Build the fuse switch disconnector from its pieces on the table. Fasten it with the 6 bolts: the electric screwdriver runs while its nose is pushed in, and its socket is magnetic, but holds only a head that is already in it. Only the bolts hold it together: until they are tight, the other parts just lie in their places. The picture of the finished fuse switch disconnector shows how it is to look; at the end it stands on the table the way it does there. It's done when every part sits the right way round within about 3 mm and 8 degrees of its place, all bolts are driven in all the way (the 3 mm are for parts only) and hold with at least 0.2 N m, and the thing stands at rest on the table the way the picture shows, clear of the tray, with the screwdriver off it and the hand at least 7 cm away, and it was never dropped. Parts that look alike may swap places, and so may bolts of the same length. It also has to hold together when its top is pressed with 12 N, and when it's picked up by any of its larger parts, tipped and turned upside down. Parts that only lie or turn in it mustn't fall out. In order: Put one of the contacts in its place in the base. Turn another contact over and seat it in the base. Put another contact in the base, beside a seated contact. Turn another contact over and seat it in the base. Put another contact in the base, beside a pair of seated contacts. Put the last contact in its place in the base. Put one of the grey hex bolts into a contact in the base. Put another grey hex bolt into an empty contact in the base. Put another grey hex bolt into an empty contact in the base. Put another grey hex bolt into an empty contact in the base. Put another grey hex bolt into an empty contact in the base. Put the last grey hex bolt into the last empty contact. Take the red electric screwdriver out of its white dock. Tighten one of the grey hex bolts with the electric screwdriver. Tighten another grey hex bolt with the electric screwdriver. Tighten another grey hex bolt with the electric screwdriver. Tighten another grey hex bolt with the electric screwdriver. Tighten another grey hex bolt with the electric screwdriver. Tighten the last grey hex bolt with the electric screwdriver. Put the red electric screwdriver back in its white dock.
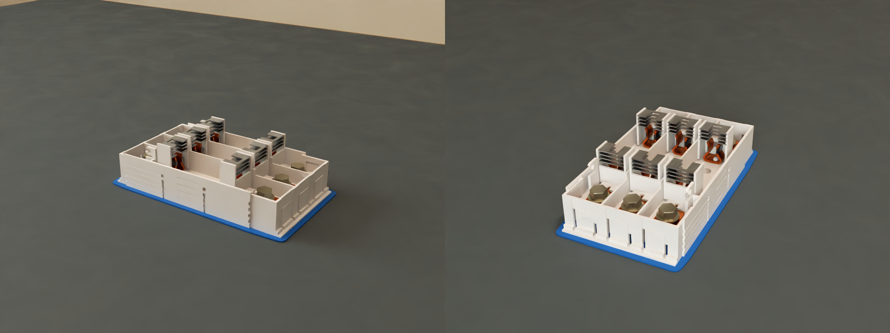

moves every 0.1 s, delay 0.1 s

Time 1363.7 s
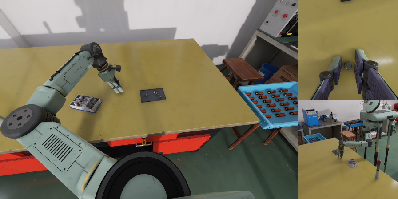C551 R452626378530595497497498400022e414576291

R503501500501499519500e505477506
R503501500501499518500
R502501500501499514500
R501500500501499508500
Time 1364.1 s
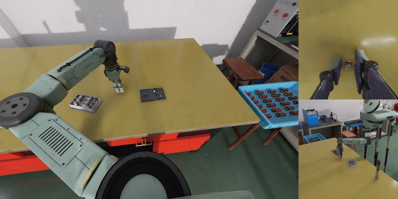C551 R453626378503600500499500400022e416565294

R501500500500500504500
hold
R500500500500500500500
hold
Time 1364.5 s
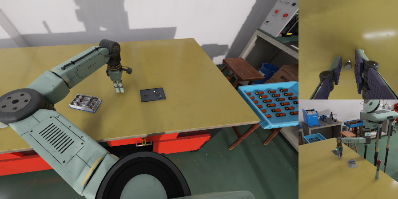C551 R454626378500600500499500400022e417564295

hold
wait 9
R499501500
hold
hold
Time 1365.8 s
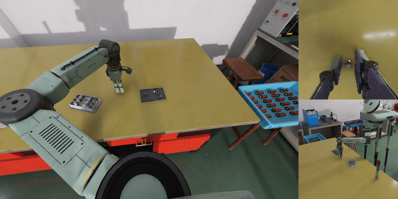C551 R453626378500600501499501400022e417564295

R500500500500500500485
hold
hold
hold
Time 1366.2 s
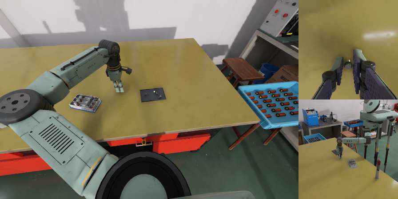C551 R453626378500600501499501400010e417564295

hold
hold
R500500500500500500497
R500500500500500500497
R500500500500500500497
R500500500500500500497
R500500500500500500497
R500500500500500500497
R500500500500500500497
R500500500500500500497
R500500500500500500497
R500500500500500500497
R500500500500500500497
R500500500500500500497
R500500500500500500497
hold
R500500500500500500497
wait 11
R500499500
R500496500
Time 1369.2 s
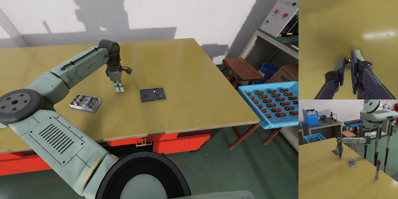C551 R453626378500600500499500400009e417564295

R500491500500500500497
R500486500500500500497
R499481500500500500497e501488499
R498477499
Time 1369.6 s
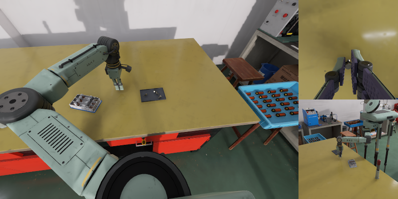C551 R453621378500600501499501400009e417562295

R494477496500499500500
R488482490500498500497
R481487483500498500500
R474492477499497500500
